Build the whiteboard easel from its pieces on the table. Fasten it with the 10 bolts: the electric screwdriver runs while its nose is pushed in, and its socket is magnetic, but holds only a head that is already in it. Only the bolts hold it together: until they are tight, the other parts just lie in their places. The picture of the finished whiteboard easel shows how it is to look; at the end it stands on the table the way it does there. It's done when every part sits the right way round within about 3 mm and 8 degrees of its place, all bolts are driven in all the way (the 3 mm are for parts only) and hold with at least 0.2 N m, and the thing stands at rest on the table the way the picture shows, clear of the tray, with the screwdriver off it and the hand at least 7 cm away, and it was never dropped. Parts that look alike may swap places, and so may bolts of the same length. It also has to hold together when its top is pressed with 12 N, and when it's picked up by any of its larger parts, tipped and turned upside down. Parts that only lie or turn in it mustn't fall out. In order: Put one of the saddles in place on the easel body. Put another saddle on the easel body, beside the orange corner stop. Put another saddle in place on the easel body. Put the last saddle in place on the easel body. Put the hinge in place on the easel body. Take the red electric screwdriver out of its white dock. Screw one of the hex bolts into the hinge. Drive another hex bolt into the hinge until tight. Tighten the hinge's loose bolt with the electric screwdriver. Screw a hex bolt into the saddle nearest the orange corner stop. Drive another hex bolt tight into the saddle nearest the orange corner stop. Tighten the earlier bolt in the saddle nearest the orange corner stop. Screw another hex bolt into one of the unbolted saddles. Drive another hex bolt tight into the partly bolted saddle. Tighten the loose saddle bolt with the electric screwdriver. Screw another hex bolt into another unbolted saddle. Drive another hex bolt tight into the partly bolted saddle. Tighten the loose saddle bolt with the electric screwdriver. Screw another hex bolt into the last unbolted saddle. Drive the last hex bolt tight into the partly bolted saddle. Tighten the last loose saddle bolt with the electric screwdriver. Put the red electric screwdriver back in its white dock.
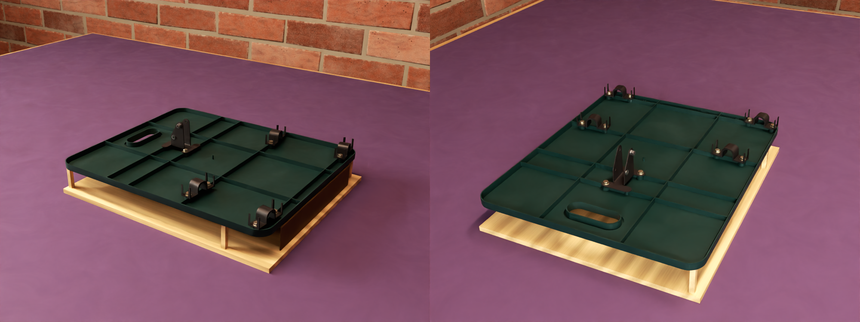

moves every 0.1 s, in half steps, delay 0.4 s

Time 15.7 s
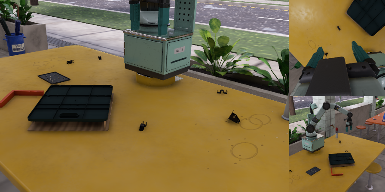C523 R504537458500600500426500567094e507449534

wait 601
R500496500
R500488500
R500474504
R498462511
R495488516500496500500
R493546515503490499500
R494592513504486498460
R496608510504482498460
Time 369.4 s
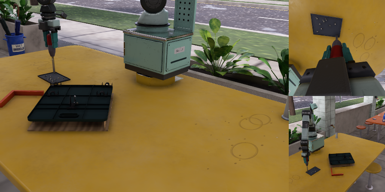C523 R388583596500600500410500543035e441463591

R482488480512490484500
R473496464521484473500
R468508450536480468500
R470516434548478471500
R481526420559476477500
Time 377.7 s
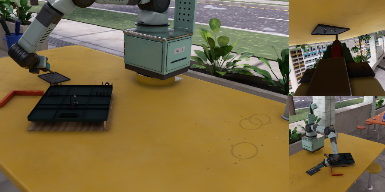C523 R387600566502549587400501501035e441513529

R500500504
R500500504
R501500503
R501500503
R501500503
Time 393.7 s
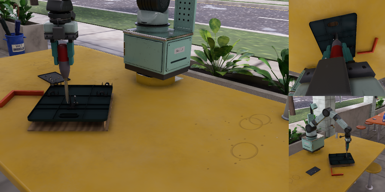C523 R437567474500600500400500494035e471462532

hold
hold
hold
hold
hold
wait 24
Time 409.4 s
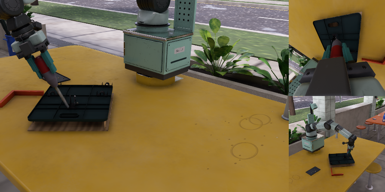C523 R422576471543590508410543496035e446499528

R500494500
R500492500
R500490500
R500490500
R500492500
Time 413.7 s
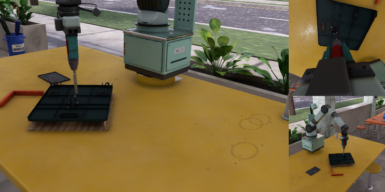C523 R442564483500600500463501593035e479455535

R500506500
hold
hold
hold
hold
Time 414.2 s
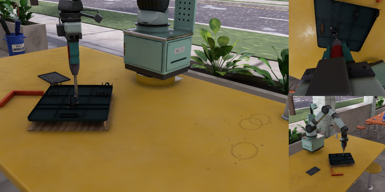C523 R442568483500600500463500593035e478456534

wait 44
R500502500
R500508500
R500512500
R498512499
R500510500
R500506500
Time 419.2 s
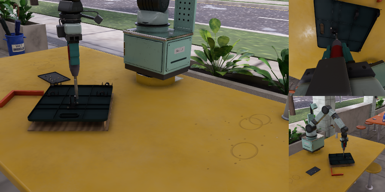C523 R442569483500600500463500593035e478457534

R500502500
hold
hold
hold
hold
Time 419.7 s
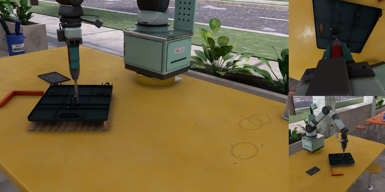C523 R442572483500600500463500593035e477458533

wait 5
R500500500
hold
R500502500
R500504500
R500504500
R500506500
R500508500
R500508500
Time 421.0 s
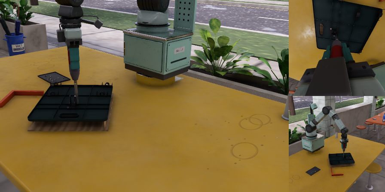C523 R442572483500600500463500593035e477458532

R502508501
hold
R500506500
R500504500
R500500500
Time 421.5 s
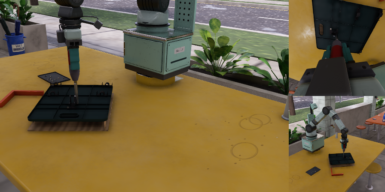C523 R442573483500600500463500593035e477459532

hold
hold
hold
hold
hold
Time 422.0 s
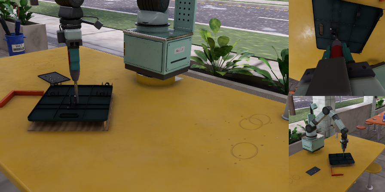C523 R442573483500600500463500593035e477459532

hold
hold
hold
hold
hold
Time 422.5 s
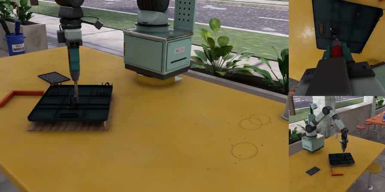C523 R442573483500600500463500593035e477459532

hold
R500504500
R500508500
R500508500
hold
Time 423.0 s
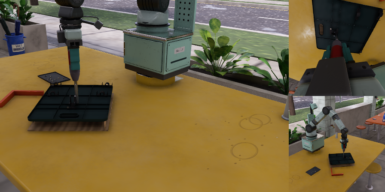C523 R442573483500600500463500593035e477459532

R500506500
hold
R500506500
R500506500
R500508500
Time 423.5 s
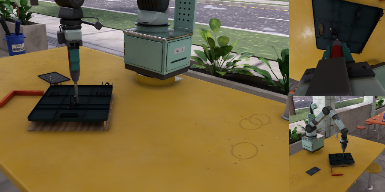C523 R442573483500600500463500593035e477459532

hold
hold
hold
R500506500
R500508500
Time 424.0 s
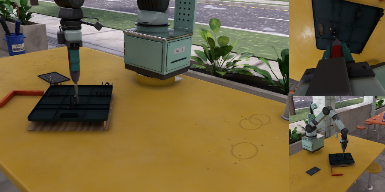C523 R442574483500600500463500593035e477459532

hold
hold
hold
R500508500
hold
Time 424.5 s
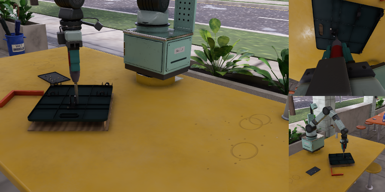C523 R442574483500600500463500593035e477459532

hold
R500504500
R500500500
R500498500
R500498500
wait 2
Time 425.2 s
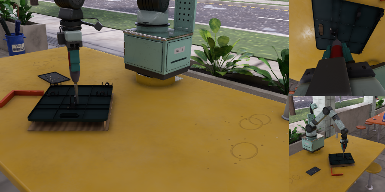C523 R442574483500600500463500593035e477459532

hold
hold
Re506502494
hold
hold
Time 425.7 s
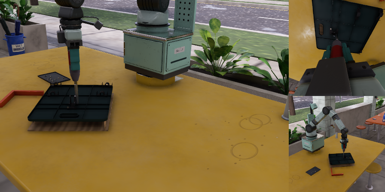C523 R442573483500600500463500593035e477459532

hold
hold
hold
hold
R500502504496500500500
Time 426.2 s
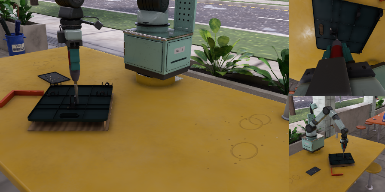C523 R442573483500600500463500593035e478459531

R497504508492500497500
R496504514488500497500
R496504521483500497500
R496504526479502496500
R496504526479502496500
R494506525479500496500
R493508526479500496500
R494508525479500496500
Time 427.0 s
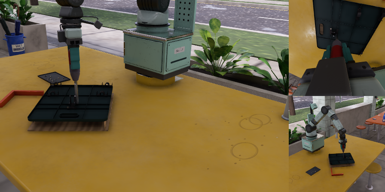C523 R442574487502599488463512592035e473455540

R496510526479500496500
R496512526479500496500
R494512525482500496500
R495512523483500497500
R496512518485500498500
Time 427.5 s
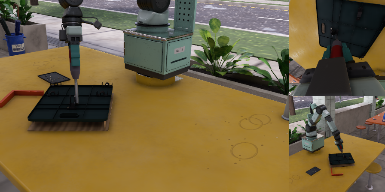C523 R440575494506594467464533587035e459454557

R497506512492500497500
R498498503
R500496500
R500494500
R500490500
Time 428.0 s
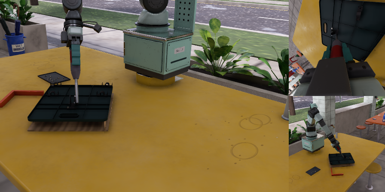C523 R439577500509586450466550580035e445460575

R500488500
R500492500
hold
hold
hold
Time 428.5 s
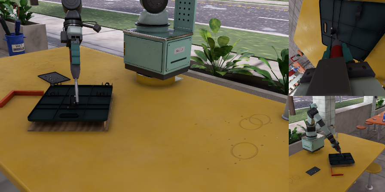C523 R439576500509587451466549580035e447459574

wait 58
R500496500
R499488502
R497480508
R491474523500502500500
R481470538503508499500
R474468554509516501500
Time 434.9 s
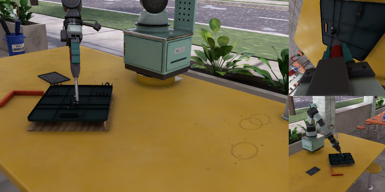C523 R439575500510587451466549580035e448458575

R466468566513524501500
R466476566515528498500
R463482567517532496500
R462484566518534497500
R461484563518534497500
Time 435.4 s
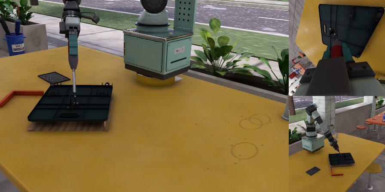C523 R434568509505589454473545585035e457449579

R459488562518534497500
R458492561517534496500
R453494560518534494500
R451494561518534494500
R449496563518534494500
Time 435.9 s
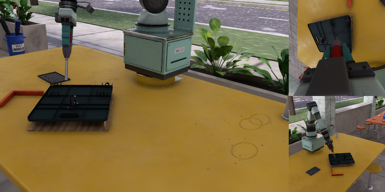C523 R426564526497594467498533594035e466444576

R447500563516534493500
R444506564516534493500
R443510566514532492500e462524493
R444516564514530492500
R448522562511524493500
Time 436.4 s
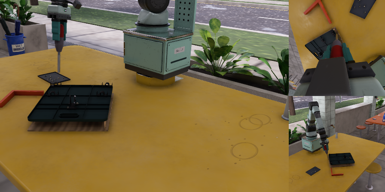C523 R412562544494599486533515593035e466445571

R460526550507516497500
R469526542504510498500
R482522529
R489518521
R493514512
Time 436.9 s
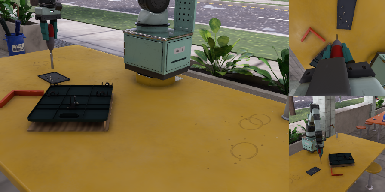C523 R399566559499600498556502583035e457451569

R497512505
R500508500
R500506500
R500504500
R500502500
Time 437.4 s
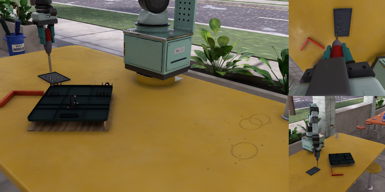C523 R393572567500600500559500580035e451456571

hold
hold
hold
hold
hold
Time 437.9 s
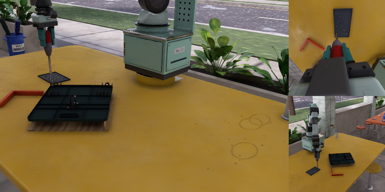C523 R393574567500600500559500581035e450457571

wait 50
R500500500
R502510501
R503520502
R503528502
R503530502
R502526501
R500518500
R500512500
R500506500
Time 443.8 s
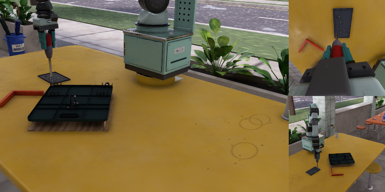C523 R394579567500600500559500581035e447459571

R502504501
R503504499
R503504495500502500500
R505504491
R508504486500504500500
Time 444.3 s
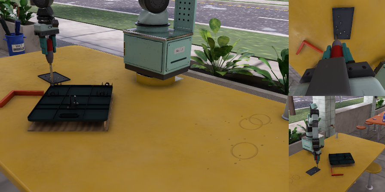C523 R394583568500600500559500581035e445461570

R509502485498506499500
R508502484
R507502485498504499500
R506500490
R502496497
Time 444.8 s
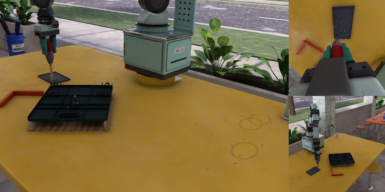C523 R395583566499600500561500579035e446461568

R496492502498502496500
R489486510497506493500
R480490518492516483500
R472496527484526473500
R469504542475534468500
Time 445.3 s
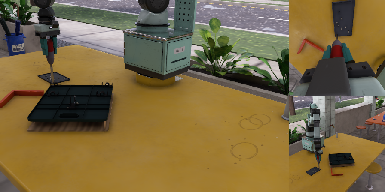C523 R396583563500600499563500577035e447460568

R470510552467538466500
R477518561462540467500
R482526567457538471500
R494532567452538475500
R503536563451538481500
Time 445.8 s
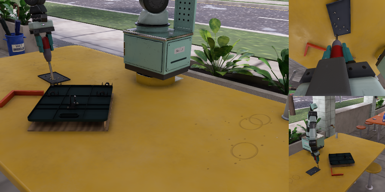C523 R390582571520597483578495563035e435471582

R511538558452536487500
R516536550458530493500
R517530541465524495500
R514522527475518499500
R510518518482514498500
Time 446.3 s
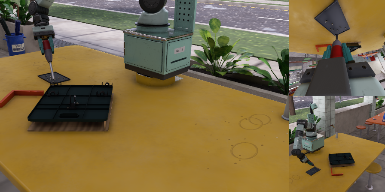C523 R387589586527576441593495536035e428487607

R506512513487510499500
R505510510490506501500
R506508506493504500500
R505506503496502500500
R502502504497502501500
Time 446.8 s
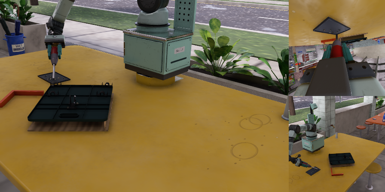C523 R391597596514553416599499516035e430502628

R501502503
R500502500
hold
R500500500
hold
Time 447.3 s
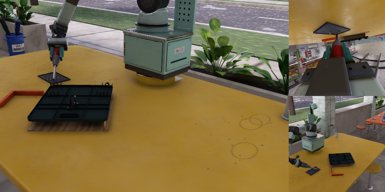C523 R392599598511549414599500513035e431505631

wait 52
R501498498
R501498494
R502498489
R502498485
R502500485
R501504487
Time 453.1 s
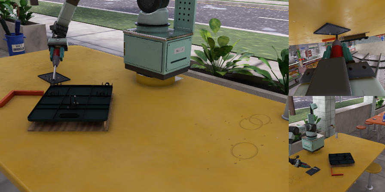C523 R392599597511549414599500513035e431505631

R501504491
R500502493
R501502494
R501500494
R501500494
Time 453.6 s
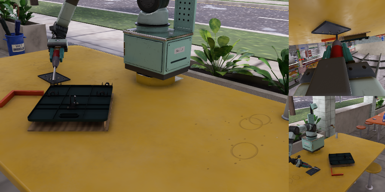C523 R393600594511549414599500513035e430504629

R500500493
R500500493
hold
R500500500500498504500
R500500500498490518500
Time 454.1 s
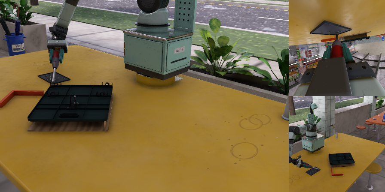C523 R393600592511549414599500513035e430504629

R500500500497484528500
R500500500496482533500
R502500501497482531500
R500500500497482531500
R500500500497482531500
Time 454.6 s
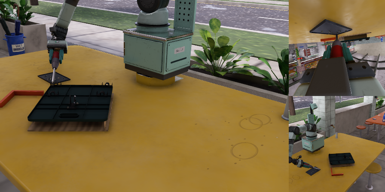C523 R393600591511549413598509517035e431504630

R500500500496480533500
R502500501498486522500
R502500501502502497500
R500500500505514477500
R498500499506516468500
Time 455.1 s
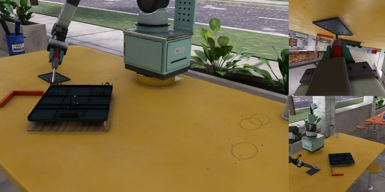C523 R393600591511548413587538532035e432505633

R500500500507518466500
R500500500506518468500
R500500500506518468500
R500500500504518467500
R500500500506518468500
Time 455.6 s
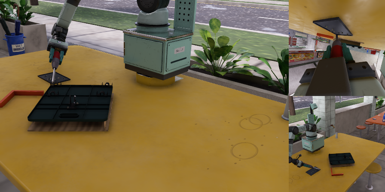C523 R393600591511549413592528527035e431505631

R500500500506518468500
R500500500506518468500
R499500502506518468500
R498500499506518468500
R500500500506518468500
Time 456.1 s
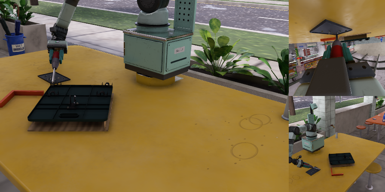C523 R393600591511549413599498511035e430504628

R500500500506518468500
R500500500506518468500
R499502502502512478500
R501504503496500500500
R500508504491490518500
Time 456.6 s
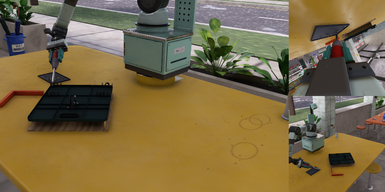C523 R393600591511548413594468494035e428504625

R500508504489486526500
R500510504488486528500
R501510503489488526500
R501508503490488527500
R500504500493488526500
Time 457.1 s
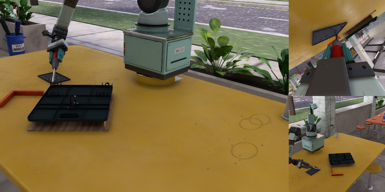C523 R393602592511545411593463494035e428509627

R499500502498490522500
R500498504500494512500
R500496507
R498494511
R497492512
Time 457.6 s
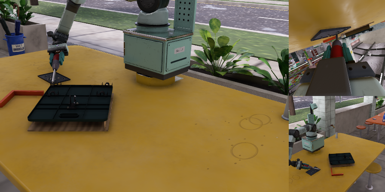C523 R393604593511539409599487507035e430513631

R497492517502500501500
R497490520
R498490518504500500500
R498492515
R498496511
